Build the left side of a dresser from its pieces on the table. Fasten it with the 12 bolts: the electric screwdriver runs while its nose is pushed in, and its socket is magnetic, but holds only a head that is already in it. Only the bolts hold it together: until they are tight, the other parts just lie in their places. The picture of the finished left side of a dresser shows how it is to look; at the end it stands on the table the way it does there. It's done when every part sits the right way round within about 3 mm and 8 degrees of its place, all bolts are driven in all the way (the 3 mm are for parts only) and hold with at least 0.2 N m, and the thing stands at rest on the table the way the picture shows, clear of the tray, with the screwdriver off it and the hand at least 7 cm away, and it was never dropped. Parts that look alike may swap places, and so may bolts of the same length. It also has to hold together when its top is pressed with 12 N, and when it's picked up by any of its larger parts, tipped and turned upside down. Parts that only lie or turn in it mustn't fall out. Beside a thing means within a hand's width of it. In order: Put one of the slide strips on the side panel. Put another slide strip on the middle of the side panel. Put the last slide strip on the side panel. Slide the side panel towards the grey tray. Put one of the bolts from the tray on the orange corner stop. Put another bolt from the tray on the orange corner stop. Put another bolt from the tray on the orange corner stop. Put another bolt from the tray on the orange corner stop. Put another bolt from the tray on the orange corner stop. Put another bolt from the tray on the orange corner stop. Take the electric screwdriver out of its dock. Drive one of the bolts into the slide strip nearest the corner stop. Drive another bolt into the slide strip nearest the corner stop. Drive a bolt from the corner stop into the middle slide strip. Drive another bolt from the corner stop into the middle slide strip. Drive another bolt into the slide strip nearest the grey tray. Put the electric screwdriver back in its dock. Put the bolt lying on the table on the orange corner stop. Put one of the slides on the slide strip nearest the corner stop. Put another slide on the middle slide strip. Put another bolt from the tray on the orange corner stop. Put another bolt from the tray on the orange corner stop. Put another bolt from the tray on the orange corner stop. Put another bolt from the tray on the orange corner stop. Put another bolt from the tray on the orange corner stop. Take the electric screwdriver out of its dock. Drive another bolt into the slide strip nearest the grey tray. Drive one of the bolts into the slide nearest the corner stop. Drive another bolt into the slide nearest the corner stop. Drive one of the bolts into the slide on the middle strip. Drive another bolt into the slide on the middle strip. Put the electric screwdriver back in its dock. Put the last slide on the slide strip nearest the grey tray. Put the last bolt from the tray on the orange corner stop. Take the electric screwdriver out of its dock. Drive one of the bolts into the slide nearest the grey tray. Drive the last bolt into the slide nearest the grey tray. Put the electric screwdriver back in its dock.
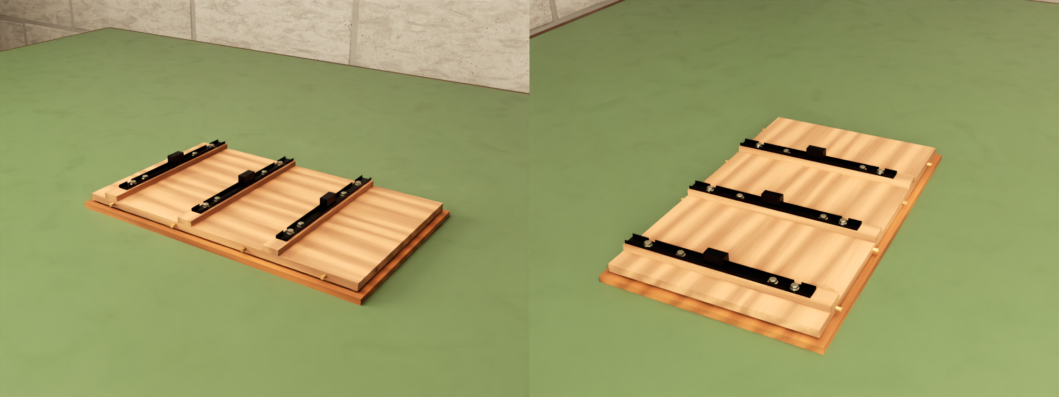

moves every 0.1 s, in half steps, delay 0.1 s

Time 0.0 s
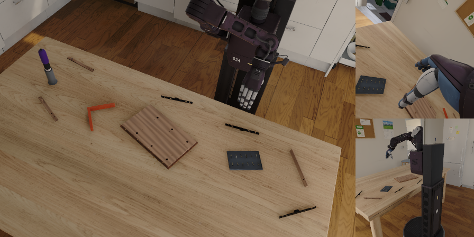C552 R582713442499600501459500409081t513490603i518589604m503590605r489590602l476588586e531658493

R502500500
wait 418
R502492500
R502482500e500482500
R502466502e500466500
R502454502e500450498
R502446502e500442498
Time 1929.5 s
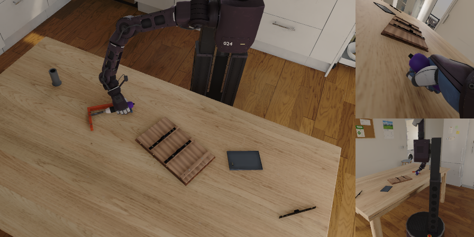C552 R458806493527596498538488408000t530551587i516529563m505527562r492523558l482524554e461711535

R508498503r499511485
R508496503
R510496503t498510494
R510496501
R512496501l502510484
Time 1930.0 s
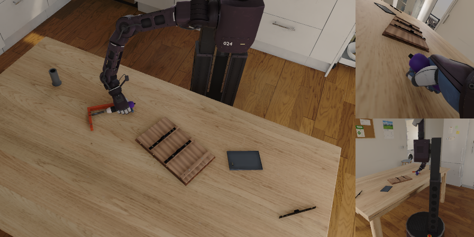C552 R459806494527596498538488408000t531551587i516529563m504527562r492523558l482524554e461710535

hold
R506496502
hold
R502496500m500512486
Rr500511485
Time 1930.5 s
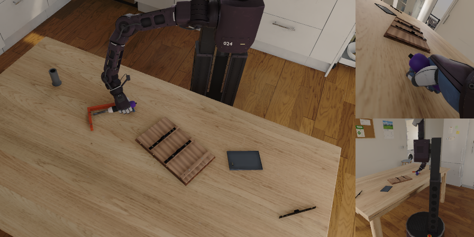C552 R461805494527596498538488408000t531551587i516529563m504527562r492523558l482524554e461709535

hold
hold
hold
hold
Rm501512486r499511485
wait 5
Rm500512486l501509485
Rt497510494
Rm499512486
hold
hold
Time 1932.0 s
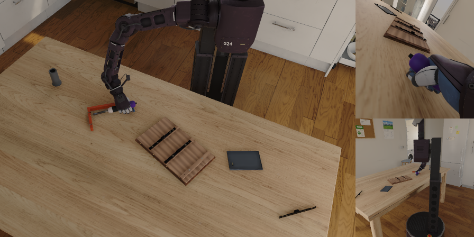C552 R461805494527596498538488408000t530551587i516529563m504527562r492523558l482524554e461709535

Rr498511485
hold
Rt498510494
hold
Rr499511485
hold
hold
hold
hold
hold
hold
Rt499510494r500511485
Rm501512485
hold
hold
hold
hold
Rm500512486r499511485
hold
hold
Rl502510485
Rt498510494m499512486
hold
hold
hold
hold
hold
Rr498511485
hold
Rm500512486
Rl501509485
hold
Rt497510494r499511485
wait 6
Rt498510494
Rm501512486r500511485
hold
hold
hold
hold
Rm500512486
Rr499511485
hold
Rt499510494
hold
Rm499512486
hold
hold
hold
hold
hold
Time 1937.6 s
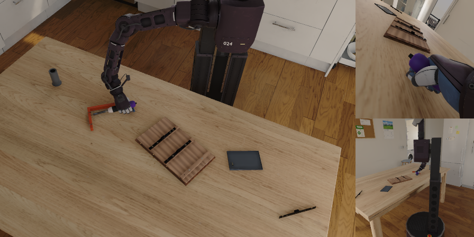C552 R461805494527596498538488408000t530551587i516529563m505527562r493524558l482524554e461709535

hold
Rt498510494r498511485
hold
Rm500512486
Rl502510485
Rr499511485
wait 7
Rt497510494l501510485
Rm501512486r500511485
hold
hold
hold
hold
Rm500512486
R502488500r499511485
R504474498t498510494
R513458489498502496500
R528448476497506490500m499512486
R545446459495512484500
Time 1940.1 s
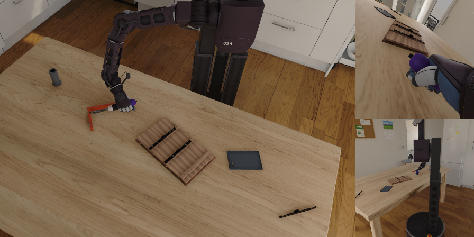C552 R462800493529596497537486408000t530551587i516529563m505527562r493524558l482524554e459704534

R559450442492516477500
R567454431490520471500
R568454427490520469500
R566452427490520469500l501509485
R566448425488520469500r498511485
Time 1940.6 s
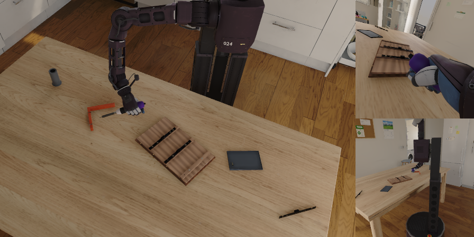C552 R477789477547587486519474405000t530551587i516529563m504527562r493524558l482524554e457698531

R564448425488522467500
R562446422488524467500t499510494
R558446424488524467500
R556446424489524465500r499511485
R554446424489524463500m500512486
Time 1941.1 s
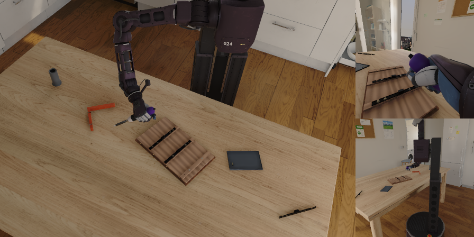C552 R492775458565569468492464407000t531551587i516529563m504527562r492523558l482524554e458703533

R554448422489526463500
R554448422487528461500
R550448422487530459500
R548446419485530457500
R545446415485532455500t498510494
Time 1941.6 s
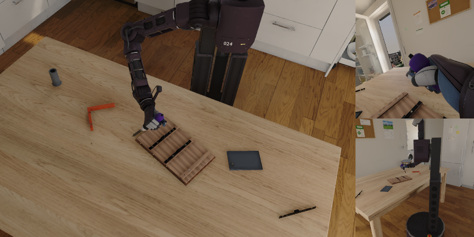C552 R504762439575540447460463416000t531551587i516529563m504527562r492523558l482524554e465720536

R542448417484534453500m501512486
R538454425486534451500
R533462434486532453500r500511485
R528470444487530459500
R524484454491526465500
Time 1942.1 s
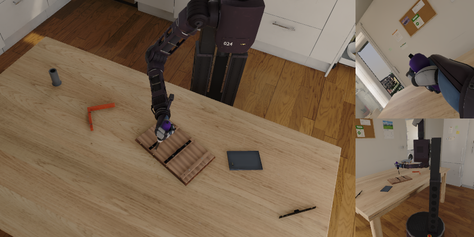C552 R512750420566502425428477435000t531551587i516529563m505527562r493523558l482524554e491749533

R521500465492522473500
R514512479495514482500m500512486
R509520491r499511485
R502518500500502498500
R502510502m499512486
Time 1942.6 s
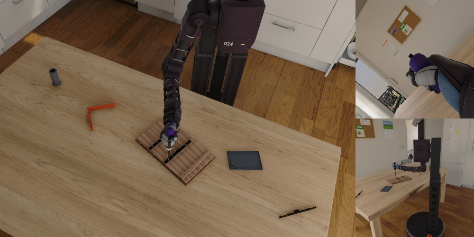C552 R515751413556488418417487446000t531551587i516529563m505527562r493524558l482524554e510758527

hold
Rt497510494
hold
hold
hold
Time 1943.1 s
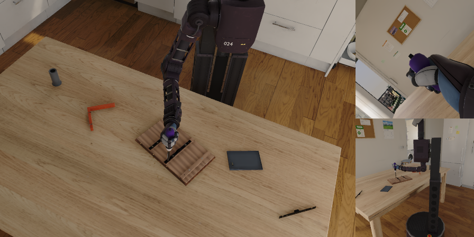C552 R515751413555487418417487446000t530551587i516529563m504527562r493524558l482524554e510758527

hold
hold
hold
R502498500502500500500
Rt498510494r498511485
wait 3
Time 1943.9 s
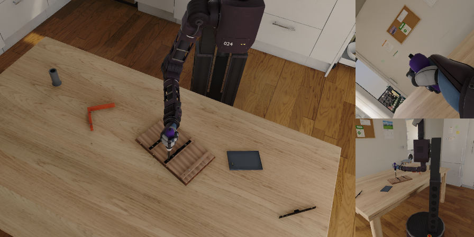C552 R515751413555488418417488446000t530551587i516529563m504527562r492523558l482524554e510758527

Rm501512486r499511485
hold
hold
Rl502510486
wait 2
Rm500512485
R502502502
R502506502t499510494
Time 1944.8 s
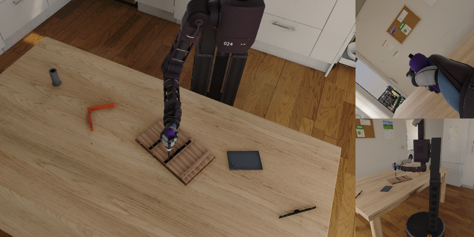C552 R515751413555488418417488446000t530551587i516529563m505527562r492523558l482525554e510758527

R502510502r500511485l501509485
R502510500m499512486
R502510500
R502508500
R502508500r499511485
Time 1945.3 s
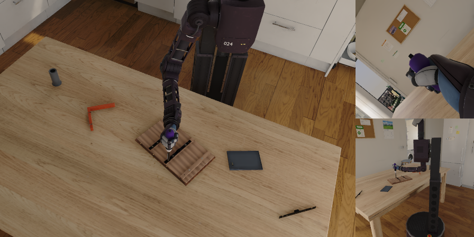C552 R515754414555488418417488446000t531551587i516529563m504527562r493524558l482524554e509758527

R502508500
R502510500
R502512500t498510494
R502508498
R504506498
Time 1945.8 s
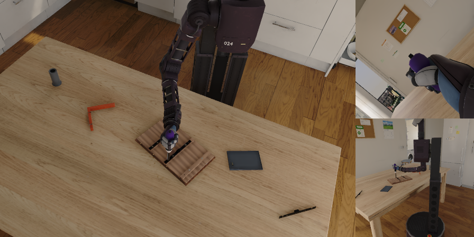C552 R515755414555488418417487446000t531551587i516529563m504527562r493524558l482524554e508757526

R504506498
hold
R502506498
R502506498
Rm500512486r498511485
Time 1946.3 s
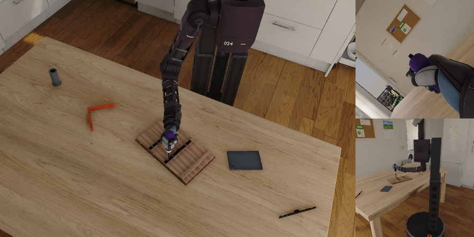C552 R515755413555489418417487446000t531551587i516529563m504527562r493524558l482524554e508758526

R504506498
R504508500t497510494
R504506502
hold
R502506502r499511485
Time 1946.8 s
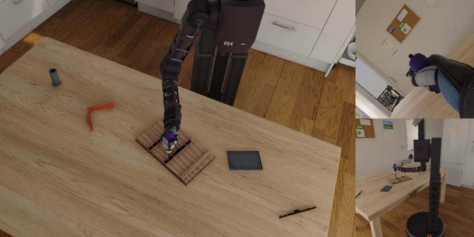C552 R516756413555489418417487446000t530551587i516529563m504527562r492523558l482524554e508758526

hold
R500508500l501509485
hold
R500506498
R502506498
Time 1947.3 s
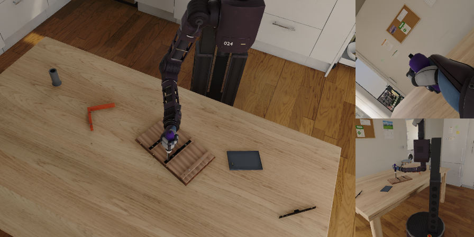C552 R515756413555488418417487446000t530551587i516529563m504527562r493523558l482524554e507757526

hold
R504508500m501512485
hold
Rt498510494
hold
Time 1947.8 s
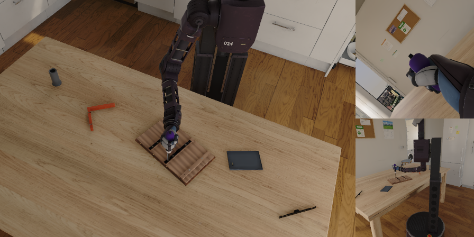C552 R515756413555489418417487446000t530551587i516529563m505527562r493523558l482524554e508757526

hold
Rm500512486
hold
R502508500
Rm499512485r500511485
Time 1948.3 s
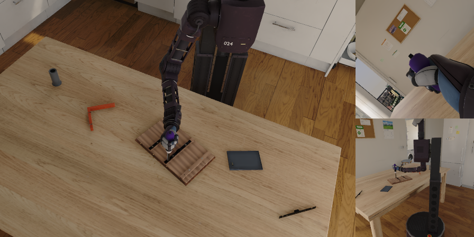C552 R516756413555489418417487446000t530551587i516529563m505527562r493523558l482524554e508757526

hold
hold
Rr499511485
hold
hold
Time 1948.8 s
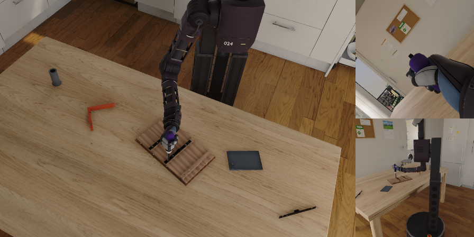C552 R515756413555489418417487446000t530551587i516529563m504527562r493524558l482524554e507757526

hold
R504508500
hold
Rm500512486
hold
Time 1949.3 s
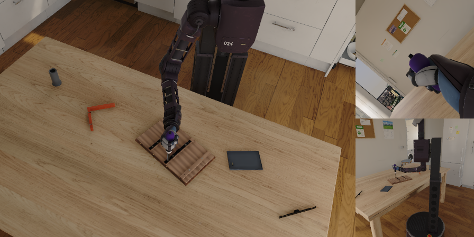C552 R516757413555489418417487446000t530551587i516529563m504527562r493524558l482524554e507757526

hold
hold
Rr498511485
R502506500
R502508500
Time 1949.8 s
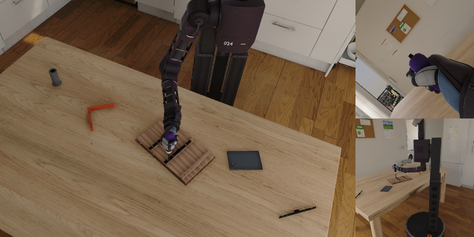C552 R516757413555489418417487446000t530551587i516529563m505527562r493523558l482524554e507757526

Rt499510494
hold
hold
Rr499511485
hold
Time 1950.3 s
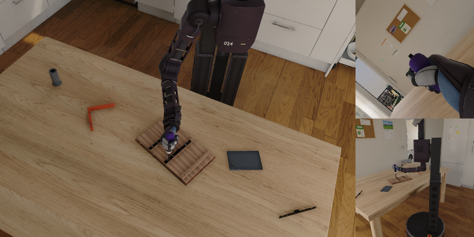C552 R516757413556489418417487446000t531551587i516529563m505527562r492523558l482524554e507757526

hold
Rt498510494
hold
R502508500
hold
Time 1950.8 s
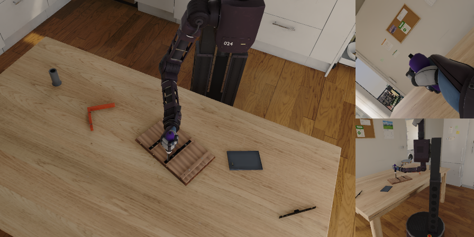C552 R516757413556489418417487446000t531551587i516529563m505527562r493523558l482524554e507757526

hold
hold
Rt497510494
hold
hold
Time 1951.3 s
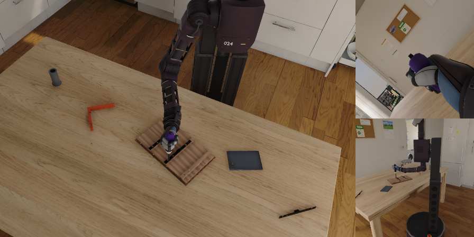C552 R516757413556489418417487446000t531551587i516529563m505527562r493523558l482524554e507757526

Re508502501
hold
hold
hold
hold
